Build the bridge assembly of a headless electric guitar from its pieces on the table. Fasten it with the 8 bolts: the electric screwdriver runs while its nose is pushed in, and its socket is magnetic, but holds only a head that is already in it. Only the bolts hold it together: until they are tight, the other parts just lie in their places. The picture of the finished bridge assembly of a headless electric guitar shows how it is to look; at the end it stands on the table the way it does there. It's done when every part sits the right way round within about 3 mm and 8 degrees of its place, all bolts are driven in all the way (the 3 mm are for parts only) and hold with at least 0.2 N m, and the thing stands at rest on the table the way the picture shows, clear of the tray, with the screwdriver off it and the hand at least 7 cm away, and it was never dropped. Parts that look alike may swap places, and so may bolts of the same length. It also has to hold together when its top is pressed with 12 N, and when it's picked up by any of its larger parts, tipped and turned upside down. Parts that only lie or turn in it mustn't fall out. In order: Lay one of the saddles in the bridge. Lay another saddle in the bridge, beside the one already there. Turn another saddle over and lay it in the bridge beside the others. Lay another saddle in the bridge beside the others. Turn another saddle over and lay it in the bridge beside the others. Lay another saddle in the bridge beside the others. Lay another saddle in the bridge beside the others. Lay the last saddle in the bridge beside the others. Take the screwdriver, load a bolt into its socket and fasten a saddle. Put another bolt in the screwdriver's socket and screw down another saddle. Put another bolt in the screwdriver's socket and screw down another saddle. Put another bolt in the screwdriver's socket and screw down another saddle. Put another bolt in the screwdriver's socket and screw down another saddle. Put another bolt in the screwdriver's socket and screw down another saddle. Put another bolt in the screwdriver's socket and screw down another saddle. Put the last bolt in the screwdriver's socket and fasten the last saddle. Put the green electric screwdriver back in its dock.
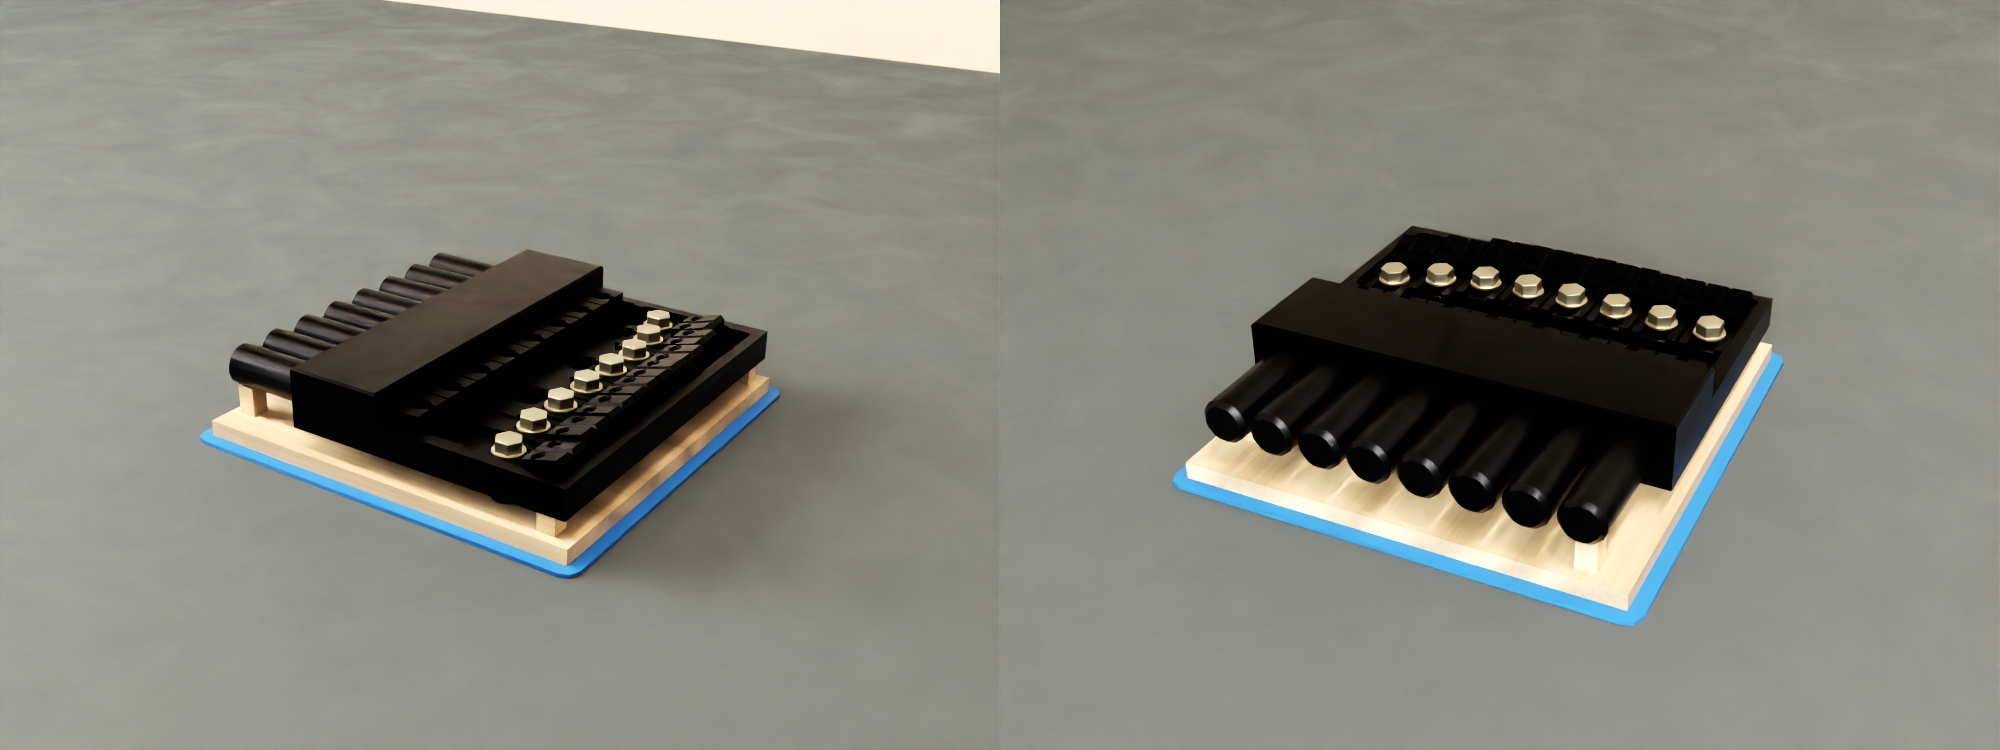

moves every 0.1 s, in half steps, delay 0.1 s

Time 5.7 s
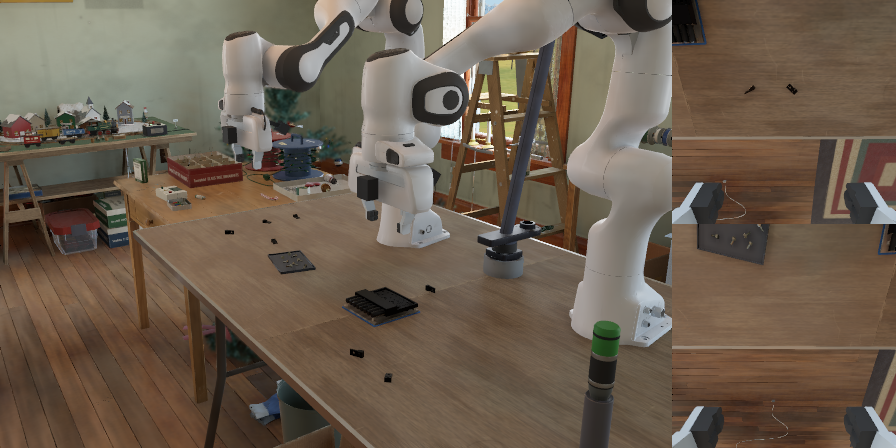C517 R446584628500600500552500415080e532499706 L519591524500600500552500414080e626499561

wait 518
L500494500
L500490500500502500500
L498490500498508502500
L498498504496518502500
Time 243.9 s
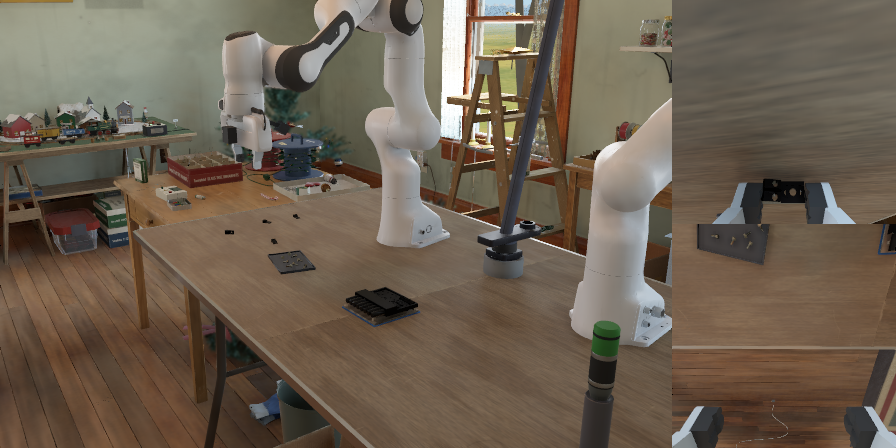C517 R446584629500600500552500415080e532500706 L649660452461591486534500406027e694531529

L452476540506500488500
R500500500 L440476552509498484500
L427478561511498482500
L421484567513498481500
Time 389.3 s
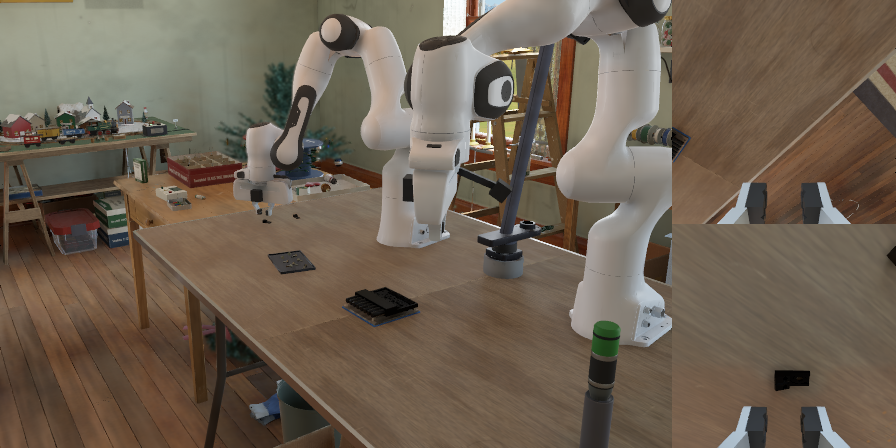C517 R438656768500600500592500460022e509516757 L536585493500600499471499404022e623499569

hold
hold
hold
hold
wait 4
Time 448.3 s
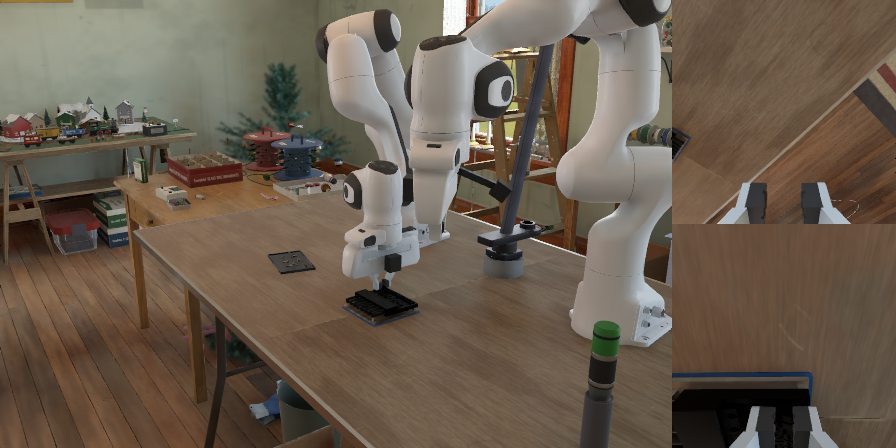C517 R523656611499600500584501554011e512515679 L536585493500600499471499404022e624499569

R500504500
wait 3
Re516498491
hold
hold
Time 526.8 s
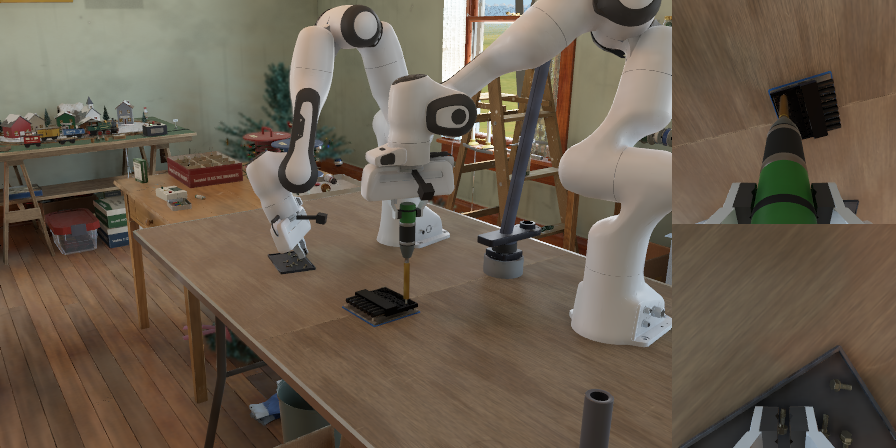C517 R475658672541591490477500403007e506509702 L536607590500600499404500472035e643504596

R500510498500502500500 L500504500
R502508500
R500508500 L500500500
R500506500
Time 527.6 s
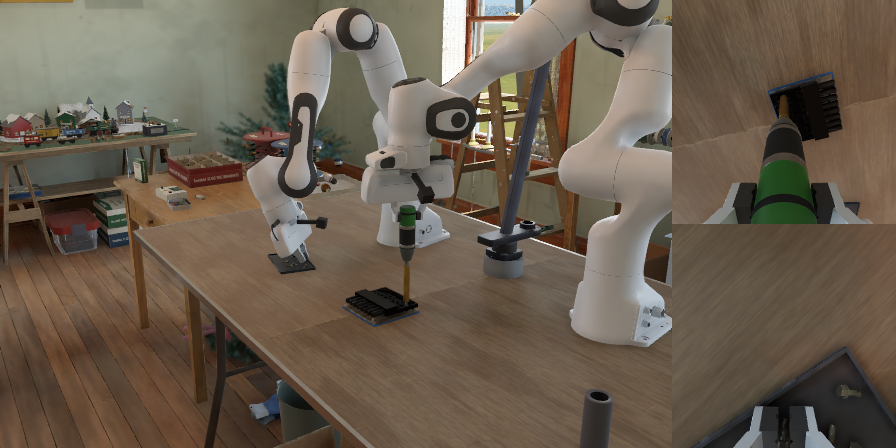C517 R475661672541591489475500403007e503511701 L536608590500600499404500472035e642504596

hold
hold
hold
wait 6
Le480468401
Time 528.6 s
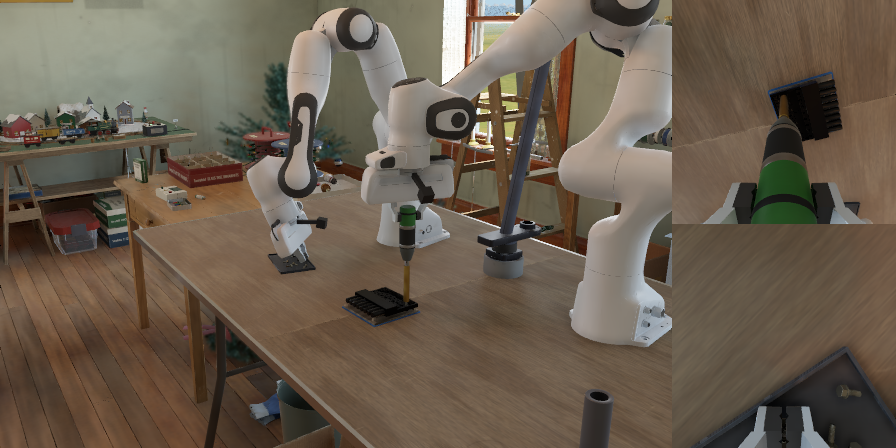C517 R475661672541591489475500403003e503511701 L536608590500600499404500472035e642504596

hold
hold
hold
hold
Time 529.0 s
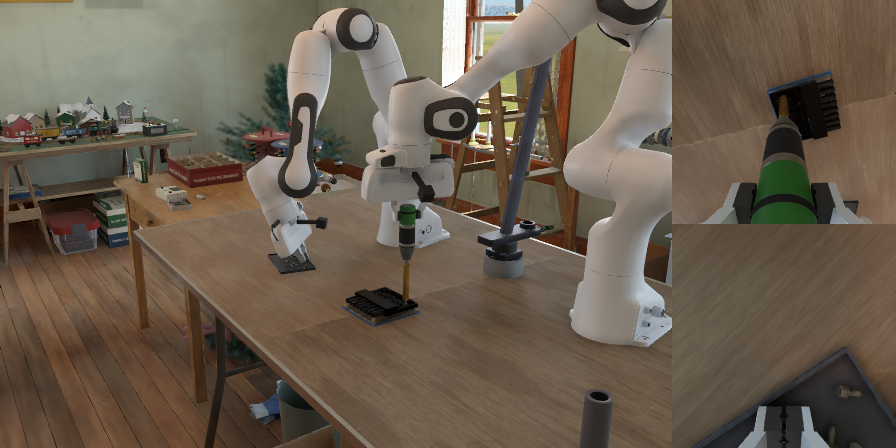C517 R475661672541591490475500403003e503511701 L535607590499600499404499472035e640500584

L502504500
hold
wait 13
L502506500
L502508500
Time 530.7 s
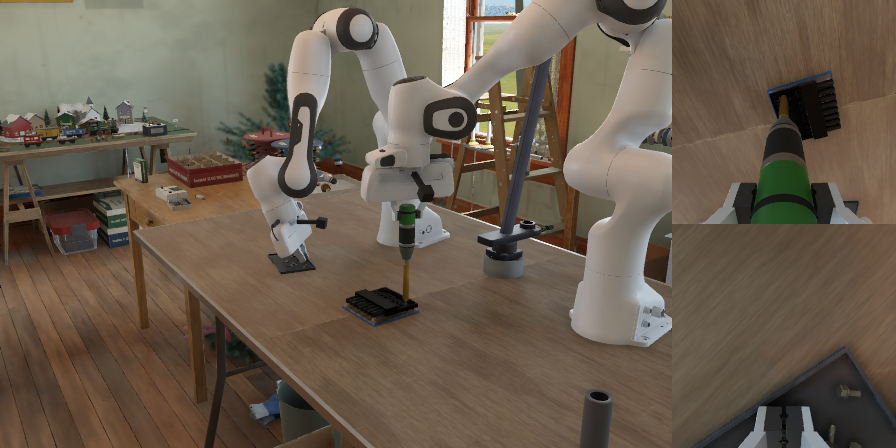C517 R475661672541591489475500403003e503511701 L535607590499600499404499472035e640500583

L504508500
L504508500
L504510500
L504512500
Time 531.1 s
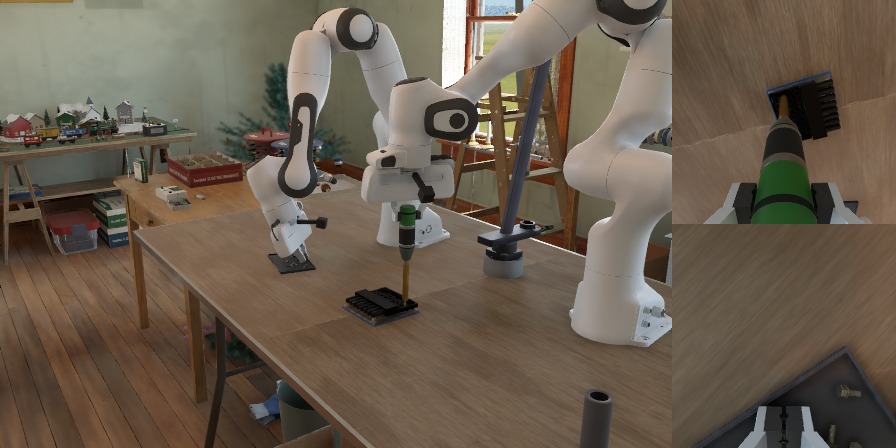C517 R475661672541591489475500403003e503511701 L535608590499600499404498472035e640500584

L504512500
L504512500
hold
hold
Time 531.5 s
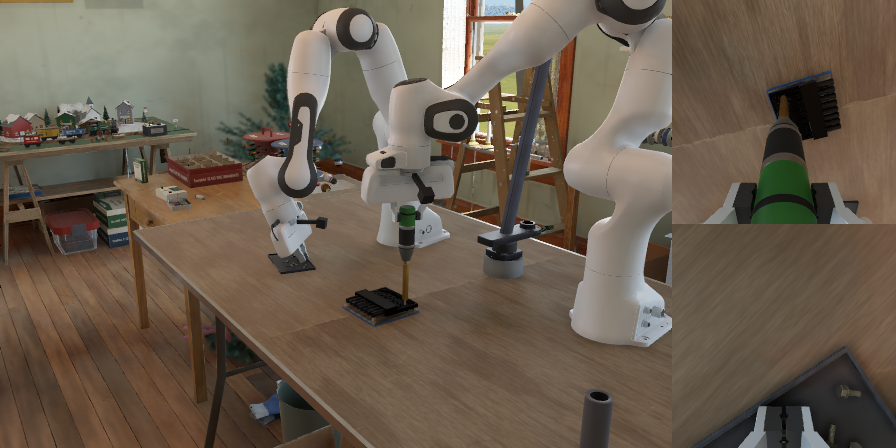C517 R475661672541591489475500403003e503511701 L535608590499600499404499472035e640500583

hold
hold
hold
Le485494469
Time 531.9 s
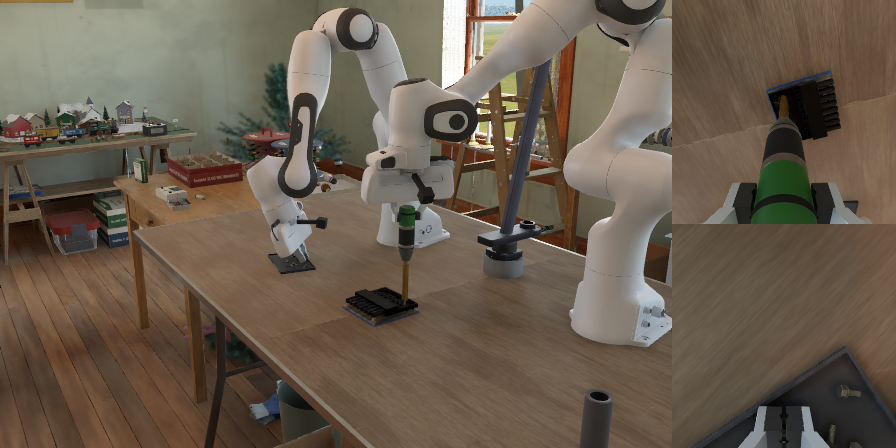C517 R475661672541591489475500403003e503511701 L535608590499600499404499472035e640500583

hold
hold
hold
hold
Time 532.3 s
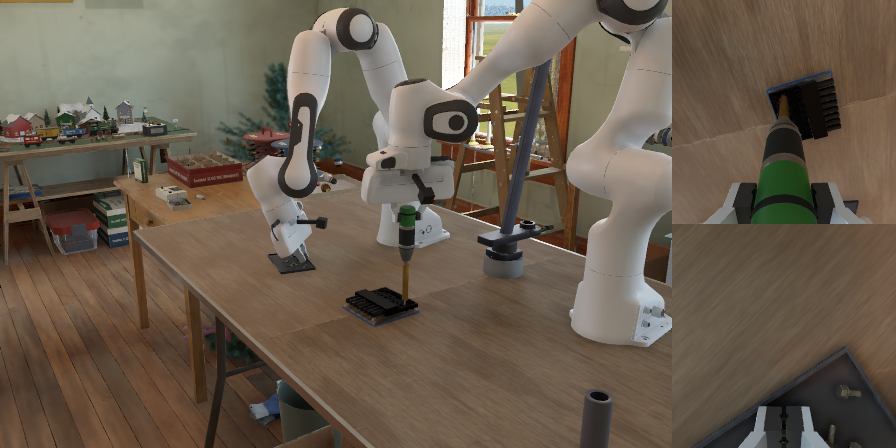C517 R475661672541591489475500403003e503511701 L535608590499600499404498472035e639499580

hold
hold
hold
hold
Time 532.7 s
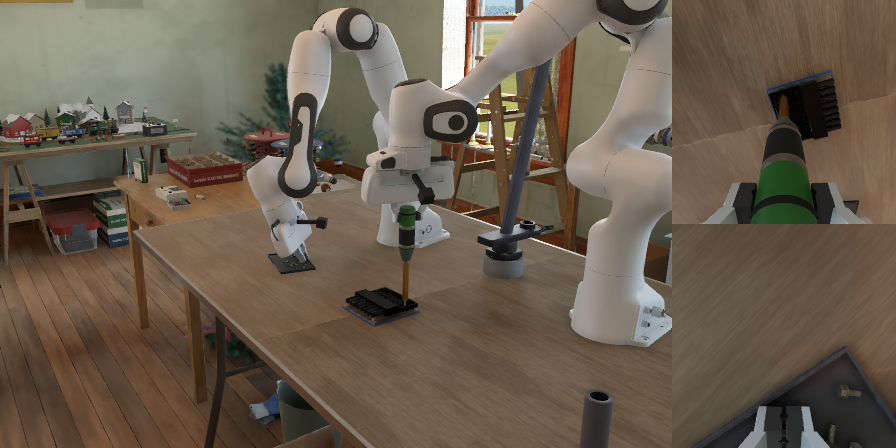C517 R475661672541591489475500403003e503511701 L535608590499600499404498472035e639499580

hold
hold
hold
hold
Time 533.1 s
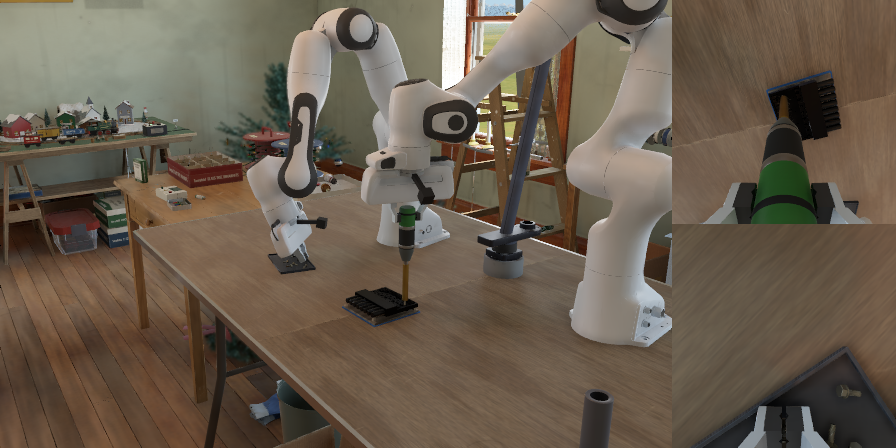C517 R475661672541591489475500403003e503511701 L535609590499600499404498472035e639499580

hold
hold
hold
hold
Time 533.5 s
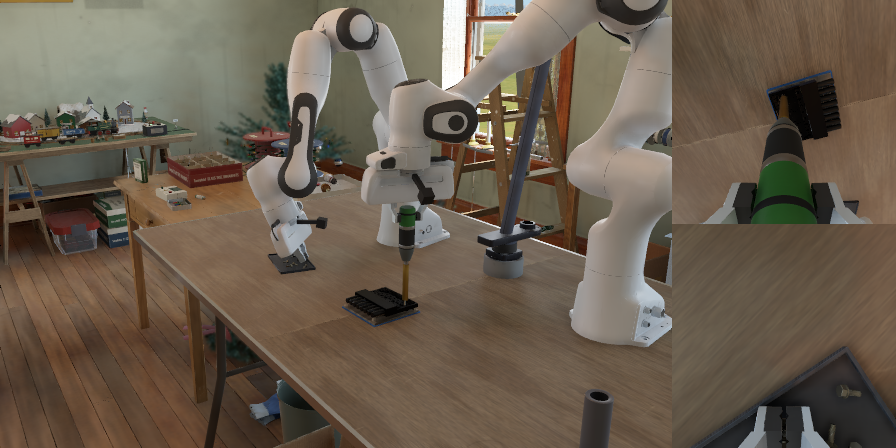C517 R475661672541591489475500403003e503511701 L535609590499600499404499472035e639499580

hold
L500500500500500500500
L500498500
hold
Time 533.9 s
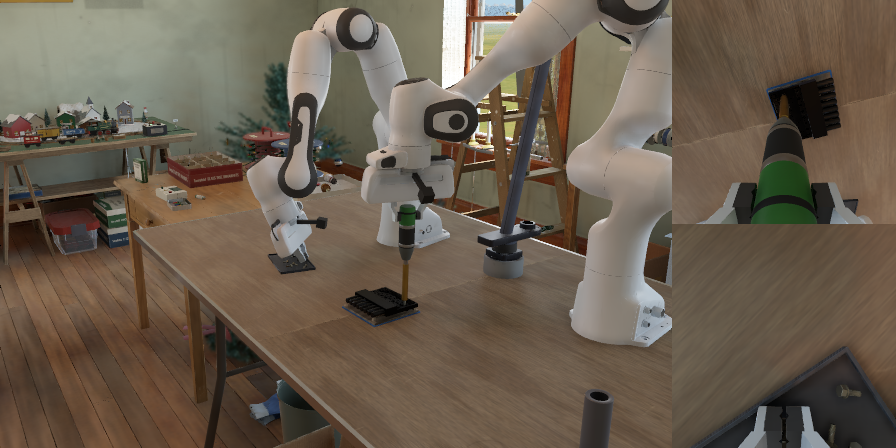C517 R475661672541591489475500403003e503511701 L535608590498600500404498472035e639499580

hold
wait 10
L502500500
L502498500
L500496500
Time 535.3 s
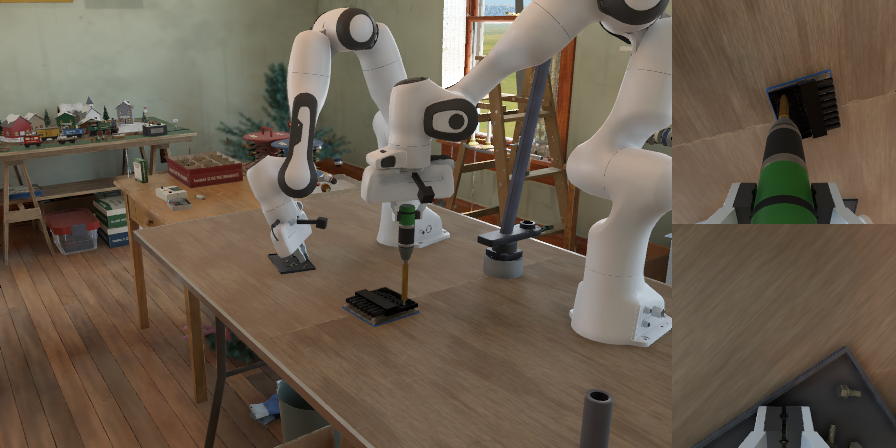C517 R475661672541591489475500403003e503511701 L535608590498600500404498472035e639499580

L500494500
L500490498
hold
L502494498
